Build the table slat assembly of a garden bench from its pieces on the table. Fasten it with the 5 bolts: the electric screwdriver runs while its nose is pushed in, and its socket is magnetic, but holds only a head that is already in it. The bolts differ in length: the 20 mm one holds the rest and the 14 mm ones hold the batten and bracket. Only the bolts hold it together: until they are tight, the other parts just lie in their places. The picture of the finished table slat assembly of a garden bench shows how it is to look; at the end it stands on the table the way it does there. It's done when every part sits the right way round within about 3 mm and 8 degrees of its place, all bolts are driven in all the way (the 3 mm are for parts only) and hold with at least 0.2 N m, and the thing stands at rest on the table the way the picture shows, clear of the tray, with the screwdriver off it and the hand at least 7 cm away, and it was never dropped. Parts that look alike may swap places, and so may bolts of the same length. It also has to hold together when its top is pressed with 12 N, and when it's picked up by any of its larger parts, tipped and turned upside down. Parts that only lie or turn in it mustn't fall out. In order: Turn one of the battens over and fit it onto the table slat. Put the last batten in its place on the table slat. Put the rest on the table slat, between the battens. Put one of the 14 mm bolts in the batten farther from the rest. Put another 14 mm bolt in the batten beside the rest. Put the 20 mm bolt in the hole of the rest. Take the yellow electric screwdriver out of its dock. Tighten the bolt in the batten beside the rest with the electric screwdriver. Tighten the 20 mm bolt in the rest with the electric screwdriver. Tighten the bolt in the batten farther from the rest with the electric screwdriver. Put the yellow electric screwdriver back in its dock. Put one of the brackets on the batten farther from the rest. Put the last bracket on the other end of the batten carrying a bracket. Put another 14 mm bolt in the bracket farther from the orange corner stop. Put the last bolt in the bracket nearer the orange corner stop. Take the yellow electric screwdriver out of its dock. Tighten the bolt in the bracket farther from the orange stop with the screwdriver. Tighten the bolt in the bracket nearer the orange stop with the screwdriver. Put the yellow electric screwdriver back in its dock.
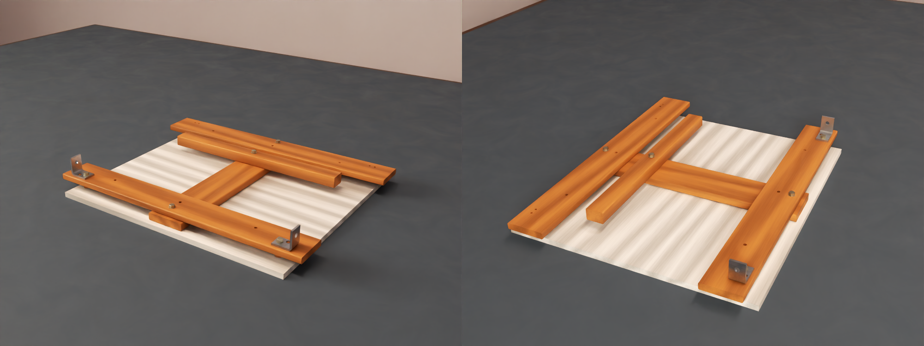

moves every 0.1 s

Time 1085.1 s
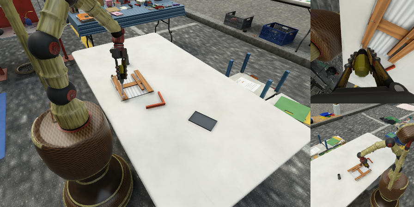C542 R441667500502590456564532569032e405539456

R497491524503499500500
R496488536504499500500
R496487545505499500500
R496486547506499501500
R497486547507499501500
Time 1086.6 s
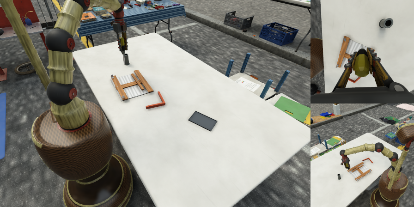C542 R436650573502599484561512579032e406552484

R498486547507499500500
R497486547507500500500
R498487547507500500500
R498489544506500500500
R498490539506500500500
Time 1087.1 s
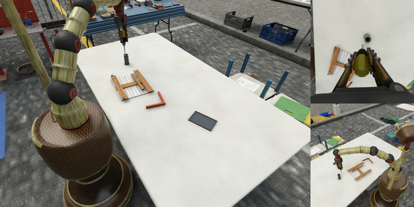C542 R435644598502600494560504580032e407564498

R498491527505500500500
R498493515
R499495504
hold
hold
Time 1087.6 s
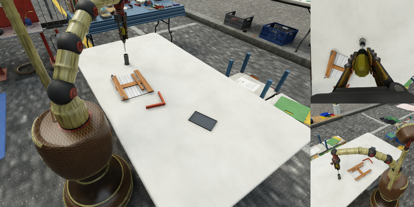C542 R434643604502600497560501580032e407569503

hold
hold
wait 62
R499500498
R499505498
R499511498
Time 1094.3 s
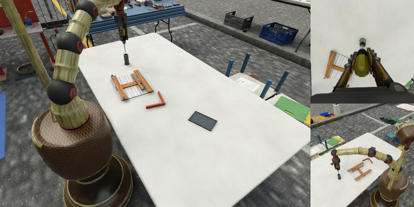C542 R434645604502600497560501580032e407569503

R499517498
R500525498
R500531497
R500533498
R499531498
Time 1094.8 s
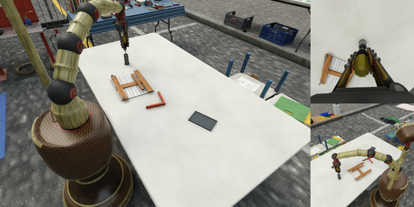C542 R434661604502600497560501580032e408572504

R499526498
R499518498
R500513498
R500510498
R500506498
